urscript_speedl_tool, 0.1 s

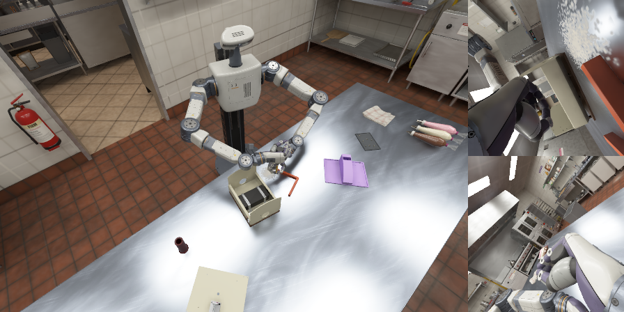R 204 789 759, 64 -7 76, 76 -2 -65, 0, tips 18 32 122, 22 43 123, 5 41 122, -10 39 75, -21 37 73. L 156 978 718, -11 21 -97, 99 1 -11, 0, tips 17 -39 106, 19 -51 108, 6 -43 71, -10 -41 63, -21 -40 57. Base. Camera 1075, -5 75 66, 100 7 0

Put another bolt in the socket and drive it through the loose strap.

speedl(in_tool([-0.011, 0.010, -0.001, 0.00, 0.00, 0.00]), a=5) # right
rq_move(255) # right
set_thumb([0.000, 0.000, 0.000]) # right
set_index([0.000, 0.000, 0.000]) # right
set_middle([0.000, 0.000, 0.000]) # right
set_ring([0.000, 0.000, 0.000]) # right
set_little([0.000, 0.000, 0.000]) # right
speedl(in_tool([0.000, 0.000, 0.000, 0.00, 0.00, 0.00]), a=5) # left
rq_move(255) # left
set_thumb([0.000, 0.000, 0.000]) # left
set_index([0.000, 0.000, 0.000]) # left
set_middle([0.000, 0.000, 0.000]) # left
set_ring([0.000, 0.000, 0.000]) # left
set_little([0.000, 0.000, 0.000]) # left
set_base([0.000, 0.000, 0.00])
